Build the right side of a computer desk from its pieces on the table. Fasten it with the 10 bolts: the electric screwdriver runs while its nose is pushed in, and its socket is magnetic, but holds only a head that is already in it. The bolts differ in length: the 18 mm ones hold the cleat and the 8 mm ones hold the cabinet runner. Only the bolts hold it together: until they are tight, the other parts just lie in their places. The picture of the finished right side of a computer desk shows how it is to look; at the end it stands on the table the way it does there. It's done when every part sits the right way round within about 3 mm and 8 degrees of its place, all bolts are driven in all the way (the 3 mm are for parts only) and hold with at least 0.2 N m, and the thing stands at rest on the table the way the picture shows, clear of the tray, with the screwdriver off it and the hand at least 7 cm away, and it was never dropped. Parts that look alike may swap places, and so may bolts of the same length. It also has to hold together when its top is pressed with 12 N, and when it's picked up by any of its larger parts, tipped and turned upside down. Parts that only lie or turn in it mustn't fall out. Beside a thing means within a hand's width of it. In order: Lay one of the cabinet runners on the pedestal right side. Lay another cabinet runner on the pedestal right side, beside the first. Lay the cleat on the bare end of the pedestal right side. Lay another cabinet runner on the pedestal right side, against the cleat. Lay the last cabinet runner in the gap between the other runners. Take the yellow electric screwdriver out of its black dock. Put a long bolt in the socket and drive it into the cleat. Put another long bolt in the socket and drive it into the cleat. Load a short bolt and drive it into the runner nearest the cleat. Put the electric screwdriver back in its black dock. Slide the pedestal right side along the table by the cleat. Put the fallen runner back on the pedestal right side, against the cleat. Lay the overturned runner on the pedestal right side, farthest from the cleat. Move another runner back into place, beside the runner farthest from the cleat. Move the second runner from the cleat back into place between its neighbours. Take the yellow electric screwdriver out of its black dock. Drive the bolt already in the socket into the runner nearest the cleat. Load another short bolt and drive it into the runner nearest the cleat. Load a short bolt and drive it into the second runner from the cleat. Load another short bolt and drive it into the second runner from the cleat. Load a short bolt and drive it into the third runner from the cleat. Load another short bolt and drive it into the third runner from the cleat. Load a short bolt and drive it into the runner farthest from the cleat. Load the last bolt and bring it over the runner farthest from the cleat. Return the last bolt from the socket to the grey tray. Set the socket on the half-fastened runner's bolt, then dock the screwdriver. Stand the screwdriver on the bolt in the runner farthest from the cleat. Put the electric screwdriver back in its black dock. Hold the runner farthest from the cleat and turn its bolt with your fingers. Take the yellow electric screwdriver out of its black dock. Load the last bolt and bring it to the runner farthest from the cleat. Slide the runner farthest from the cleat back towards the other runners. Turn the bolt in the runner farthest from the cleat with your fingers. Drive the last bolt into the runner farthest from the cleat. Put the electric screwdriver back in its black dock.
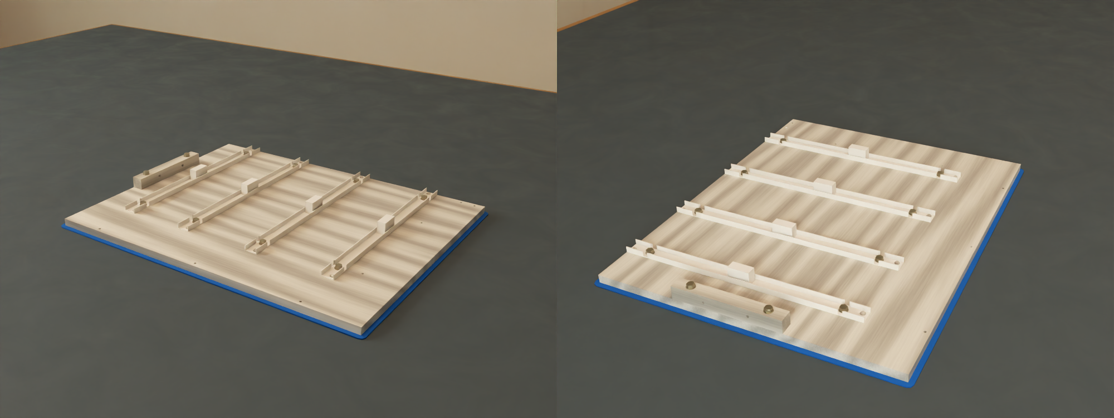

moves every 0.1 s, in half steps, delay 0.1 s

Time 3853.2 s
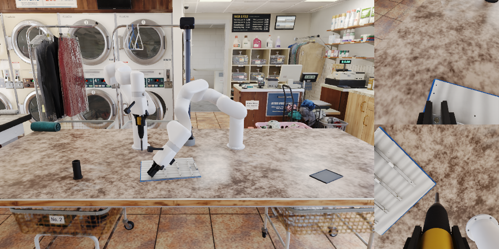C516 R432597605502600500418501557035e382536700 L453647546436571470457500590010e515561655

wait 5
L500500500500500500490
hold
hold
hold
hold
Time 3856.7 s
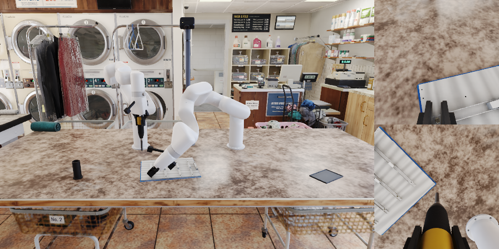C516 R432597605502600500418501557035e382536700 L453647547430571501502500600010e518563641

L500500500500462500500
L502502499500462500500
L500500500500462500500
L500500500498462500500
L500500498498464500500
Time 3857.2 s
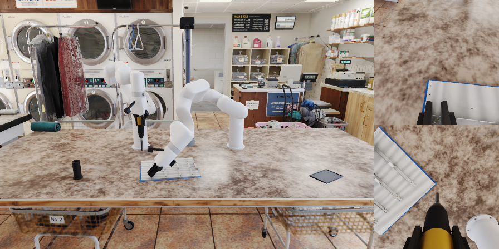C516 R432597605502600500418501557035e382536700 L453647546433571480471500596010e516561650

L500502502500476500500
L500502500
hold
hold
hold
hold
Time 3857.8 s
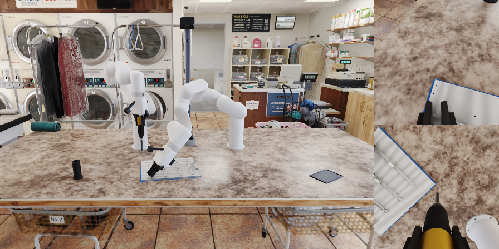C516 R432597605502600500418501557035e382536700 L453648546436571470458500591010e515562655

hold
hold
hold
hold
hold
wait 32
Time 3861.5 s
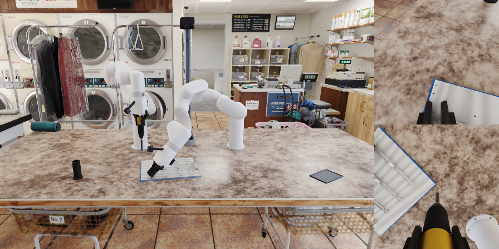C516 R432597605502600500418501557035e382536700 L453648546436571470458500591010e515562655

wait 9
L500500500500500500490
hold
hold
hold
hold
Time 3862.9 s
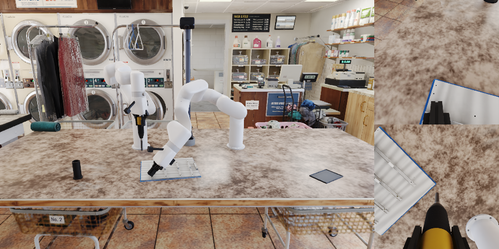C516 R432597605502600500418501557035e382536700 L453648546436571470458500591000e515562655

hold
L500502500
L500504498
L500506498
L500504500
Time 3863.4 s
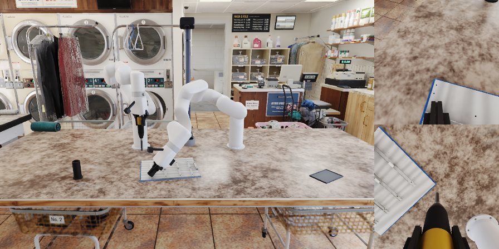C516 R432597605502600500418501557035e382536700 L453648546436571470458500591000e515562655

L500504502
L500506500
L502508500500508500500
L500508500500522500500
L500508500500534498500e507498463
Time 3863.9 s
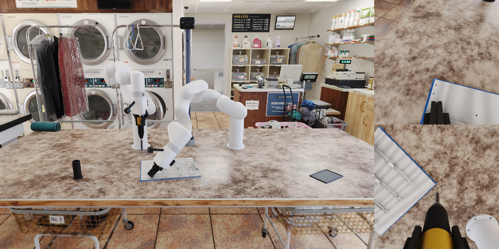C516 R432597605502600500418501557035e382536700 L453648546434570473462500592000e515563655

L501508502500538498500
L501510502500538498500
L501510502500538500500
L501510502502538500500
L503508505502538499500
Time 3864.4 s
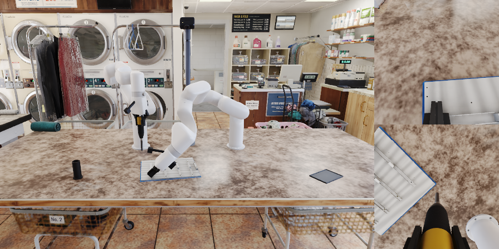C516 R432597605502600500418501557035e382536700 L453648546429570496495501600000e517563644

L500500500500490500500
hold
hold
R500498500
hold
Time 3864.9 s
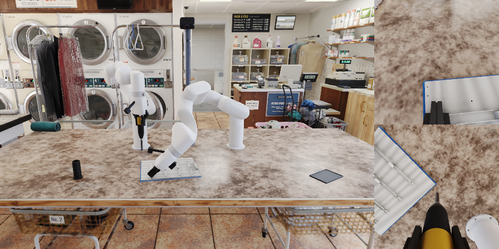C516 R432597605502600500418501557035e382536700 L453648545429570495493501600000e517563644

hold
hold
hold
hold
hold
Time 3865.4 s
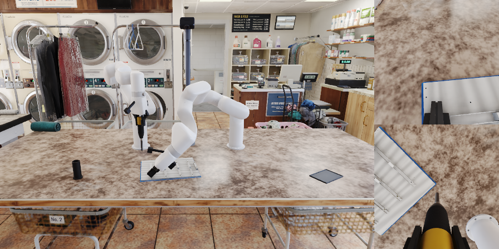C516 R432597605502600500418501557035e382536700 L452648546429570495494501600000e517563644

hold
hold
hold
hold
hold
